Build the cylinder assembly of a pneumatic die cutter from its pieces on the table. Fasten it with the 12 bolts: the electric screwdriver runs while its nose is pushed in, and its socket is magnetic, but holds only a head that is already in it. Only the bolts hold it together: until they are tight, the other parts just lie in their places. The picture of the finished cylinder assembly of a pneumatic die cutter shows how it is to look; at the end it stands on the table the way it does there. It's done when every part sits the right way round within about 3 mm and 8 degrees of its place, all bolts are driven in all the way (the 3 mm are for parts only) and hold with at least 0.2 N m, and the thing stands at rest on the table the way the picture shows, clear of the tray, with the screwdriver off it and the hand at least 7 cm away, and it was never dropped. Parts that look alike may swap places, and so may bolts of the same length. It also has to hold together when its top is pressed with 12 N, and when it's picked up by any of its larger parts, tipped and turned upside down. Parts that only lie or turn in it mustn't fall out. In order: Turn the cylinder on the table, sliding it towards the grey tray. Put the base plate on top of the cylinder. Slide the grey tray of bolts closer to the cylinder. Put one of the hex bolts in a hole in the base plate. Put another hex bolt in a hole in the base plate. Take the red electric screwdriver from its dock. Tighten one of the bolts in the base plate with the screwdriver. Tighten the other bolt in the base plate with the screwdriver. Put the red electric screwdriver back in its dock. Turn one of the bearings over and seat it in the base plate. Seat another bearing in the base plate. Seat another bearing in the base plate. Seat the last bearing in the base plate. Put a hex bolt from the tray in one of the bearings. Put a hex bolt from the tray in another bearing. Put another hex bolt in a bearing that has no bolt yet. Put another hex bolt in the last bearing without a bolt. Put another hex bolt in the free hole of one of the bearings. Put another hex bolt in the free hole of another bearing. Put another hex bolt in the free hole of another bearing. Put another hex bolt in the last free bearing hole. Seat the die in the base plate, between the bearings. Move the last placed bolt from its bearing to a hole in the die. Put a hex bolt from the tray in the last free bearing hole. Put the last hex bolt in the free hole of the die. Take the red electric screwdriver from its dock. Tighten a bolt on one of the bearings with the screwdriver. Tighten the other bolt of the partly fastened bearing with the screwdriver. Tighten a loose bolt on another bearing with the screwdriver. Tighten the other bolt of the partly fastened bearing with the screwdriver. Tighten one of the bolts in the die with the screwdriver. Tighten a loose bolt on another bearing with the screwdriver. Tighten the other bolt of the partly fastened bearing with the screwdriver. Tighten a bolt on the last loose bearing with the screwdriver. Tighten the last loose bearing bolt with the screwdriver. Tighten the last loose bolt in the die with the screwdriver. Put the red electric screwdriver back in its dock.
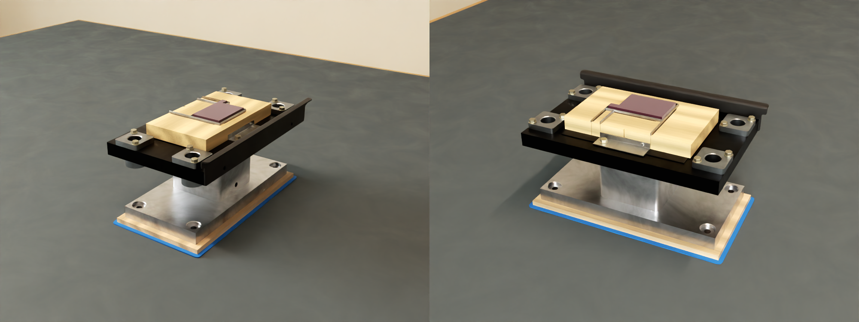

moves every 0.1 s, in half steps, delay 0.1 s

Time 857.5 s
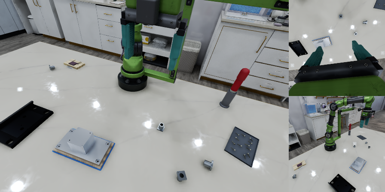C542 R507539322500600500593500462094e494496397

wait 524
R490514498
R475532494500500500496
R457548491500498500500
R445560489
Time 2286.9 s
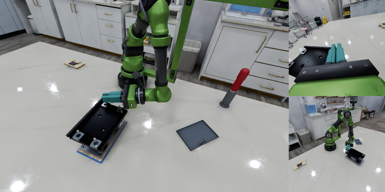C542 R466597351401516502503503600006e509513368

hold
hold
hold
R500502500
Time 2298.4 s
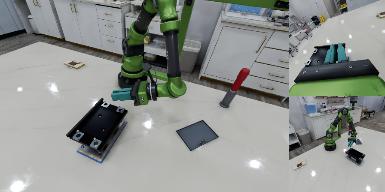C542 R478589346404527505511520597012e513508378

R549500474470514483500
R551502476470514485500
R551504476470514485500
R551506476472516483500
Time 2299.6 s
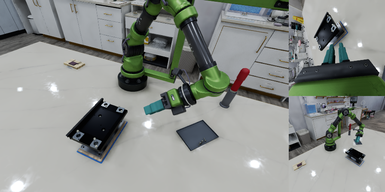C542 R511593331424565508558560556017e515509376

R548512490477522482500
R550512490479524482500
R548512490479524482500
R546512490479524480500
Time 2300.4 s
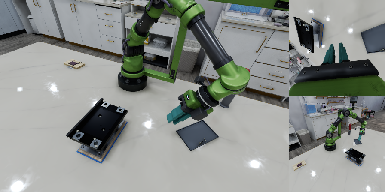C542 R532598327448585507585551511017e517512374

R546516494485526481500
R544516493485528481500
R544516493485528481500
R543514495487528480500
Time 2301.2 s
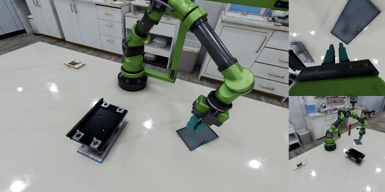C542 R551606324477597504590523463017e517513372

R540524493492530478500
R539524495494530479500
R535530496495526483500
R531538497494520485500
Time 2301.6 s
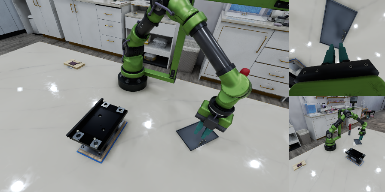C542 R560611323493600502581507442017e518515370

R520536499495512491500e500514486
R508528499499506496500
R500518500
R498510500
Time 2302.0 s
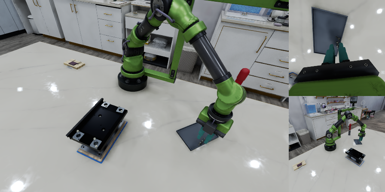C542 R565618322500600500575500434017e518518367

hold
R500502498
hold
hold
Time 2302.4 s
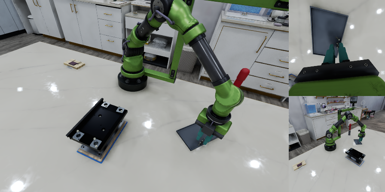C542 R565620322500600500575500434017e518518367

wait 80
R496502499
R489506494500498500500
R482510489
R484514489
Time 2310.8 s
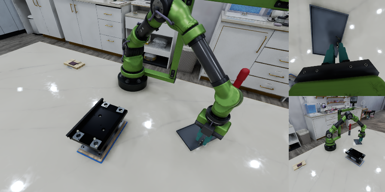C542 R564620322500600500575500434017e518518366

R491512492
R496508497
R498504498
R500504500
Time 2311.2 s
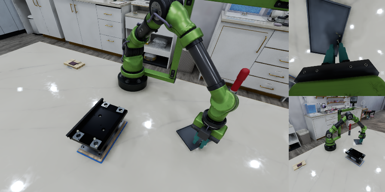C542 R561623320500600500575500434017e517519365

R500502500500498500500
R500500500500488500500
R498500500500478500500
R496500501500474500500
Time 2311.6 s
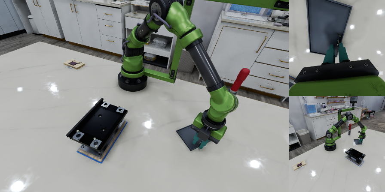C542 R561623320500600500578500437017e517520365

R496500501500474502500
R498500500500474500500
R498500500500474500500
R496500501500474500500
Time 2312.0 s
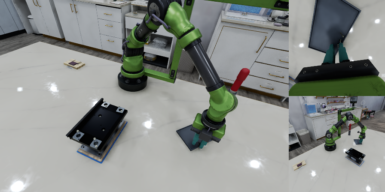C542 R561623320500600500589500454017e516520364

R497500504500474500500
R498500502500474500500
R496500499500474500500
R496502497500476500500
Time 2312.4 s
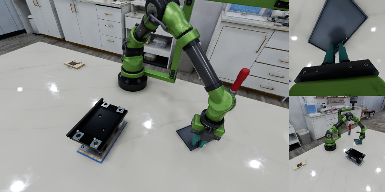C542 R560623320500600500596500472017e514520363

R498502500500476500500
R498500500500474500500
R496500499500474500500
R496500499500474500500
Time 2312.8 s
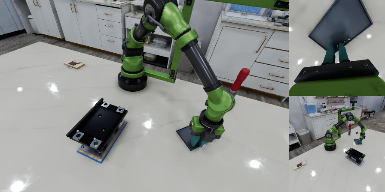C542 R559623320500600500600500491017e513520362

R496500499500474500500
R496500499500474500500
R496500499500474500500
R496500499500474500500
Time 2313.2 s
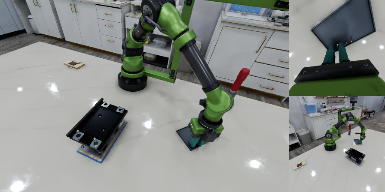C542 R558623320500600500600500509017e511520362

R498500500500476500500
R498500498500478502500
R498500498500482502500
R500500500500488500500
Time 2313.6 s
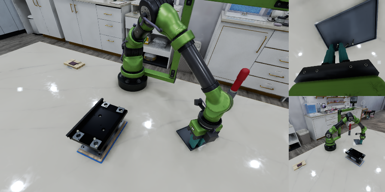C542 R558623320500600500596500529017e510520361

R498500500500494500500
R498500498500496500500
R500500498
hold
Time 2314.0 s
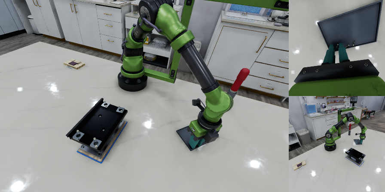C542 R557624319500600500593500536017e510521361

hold
hold
hold
hold
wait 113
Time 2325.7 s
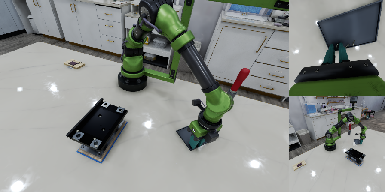C542 R558624319500600500593500536017e510521361

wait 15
R500498500500500500504
R500492502500504500500
R499484504500508500500
R501488508500518500500
R502496511500526500497
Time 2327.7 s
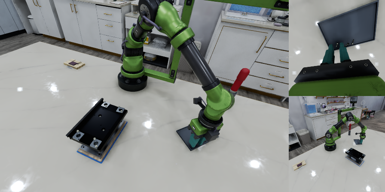C542 R558621320500600500595500531021e510520362

R502498511500532500500
R504498511500534500500
R506498513500534500507
R504498513500532500500
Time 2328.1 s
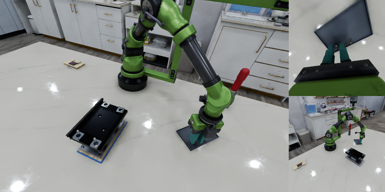C542 R558621322500600500599500511021e511518364

R504498511500526500500
R503498507500520500500
R501500504500512500500
R501500504500508500500
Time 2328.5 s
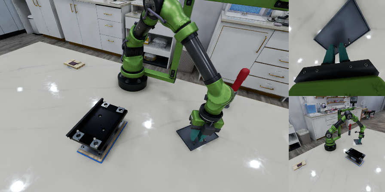C542 R559620324499600500600501490018e513517366

hold
R500500502500502500500
R498500502
hold
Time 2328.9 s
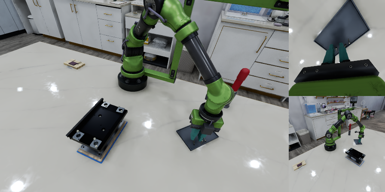C542 R559620325499600500599501486018e513516366

hold
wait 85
R498504502500500498493
R495514503500498498500
R495518503
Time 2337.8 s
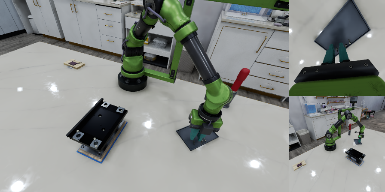C542 R559621325500600500599500486018e513516366

R498516500
R500510500
R500506500
R500504500
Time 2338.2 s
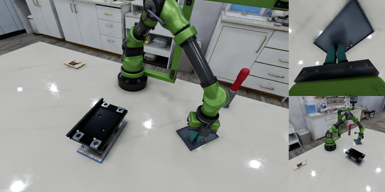C542 R558624325500600500599500487011e513517365

R500502498
hold
R500502498500500500489
hold
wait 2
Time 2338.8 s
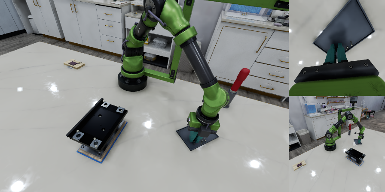C542 R558625325500600500599500487011e513518365

hold
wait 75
R498486502
R496464501502498500500
R480450497507494505500
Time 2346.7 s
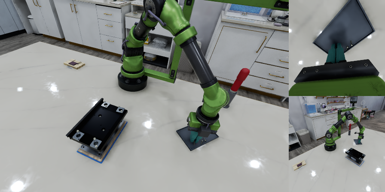C542 R558624325500600500599500487006e513517365

R457446493517488509500
R441450492522482512500
R434458493524480514500
R432464494526478515500
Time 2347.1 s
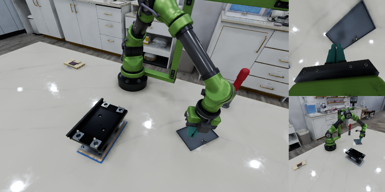C542 R552614324496600508600505494006e508514367

R430466496526478515500
R430470496526478517500
R430472494526478517500
R428476492526478515500
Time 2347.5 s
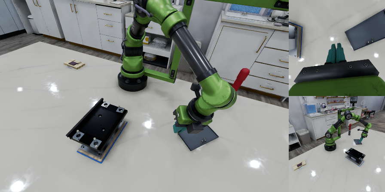C542 R537605323483595524598515512006e505516364

R428478492526478515500
R428478492526478517500
R431478490526478517500
R431478490526478515500
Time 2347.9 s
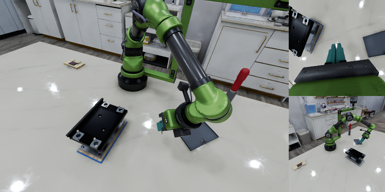C542 R519599321465585539592522534006e504519361

R428478492526478515500
R429482490526478515500
R431484486526478515500
R432486484526478517500
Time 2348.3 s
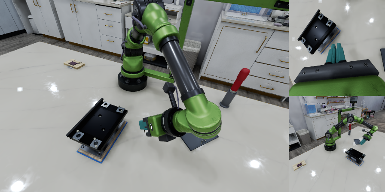C542 R504595319450572548582523552006e505523357

R431488486526478517500
R431490488526478515500
R429490490526478515500
R429490490526478515500
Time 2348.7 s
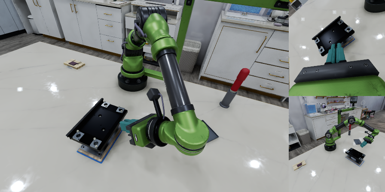C542 R489592316434556551570519569006e507527355

R431492490524478514500
R431494488524478514500e490510490
R430496484526478515500
R430498484526478515500
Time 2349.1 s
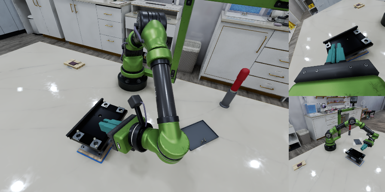C542 R473590314421538548556512582006e507530353

R432502484526478515500
R442508486522480512500
R453516488518484511500
R469520491511490508500
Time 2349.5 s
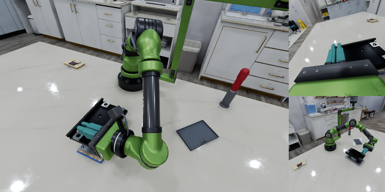C542 R460590310412523542543501590006e505533350

R486524498506494503500
R496520499
R500512500
hold
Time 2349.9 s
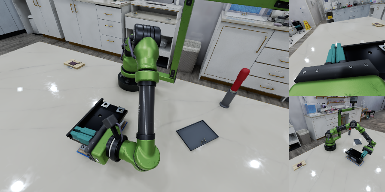C542 R455595309408516537537496593006e504537348

R502502500
hold
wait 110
R500500498
R500502498
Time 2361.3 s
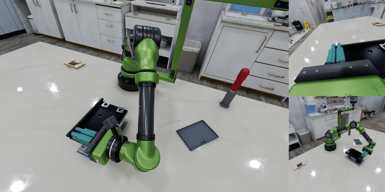C542 R455596309408516537537496593006e504537348

R500502498
R500502500
R500504500
R500506500
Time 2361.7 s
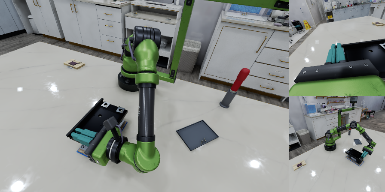C542 R455596309408516537537496593006e504538348

R500506500
R500500500
hold
hold
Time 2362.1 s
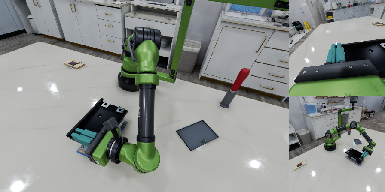C542 R455597309408515537537496593006e504538348

hold
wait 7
R498502498
R500502498
R502502498
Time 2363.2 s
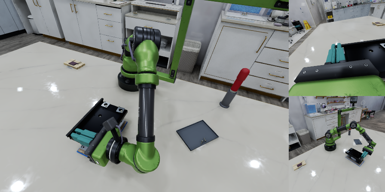C542 R455597309408516537537496593006e504538348

R504502501
R504504503
hold
R501502504
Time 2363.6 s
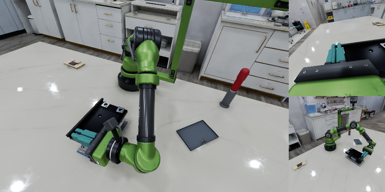C542 R455597309408515536536497593006e505538348

R499502504
R498502502
R496502499
hold
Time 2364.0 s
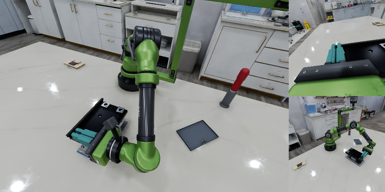C542 R455597309408516537537496593006e504538348

R498502498
R500500498
R500500498
R502500500
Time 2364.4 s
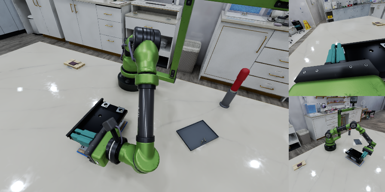C542 R455597308408516537537496593006e504538347

R502502502
hold
hold
hold
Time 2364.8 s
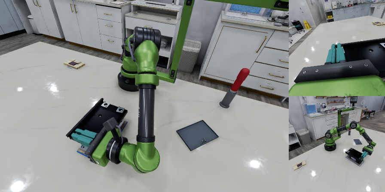C542 R455597309408516537537496593006e504538347

hold
hold
Re563516509
hold
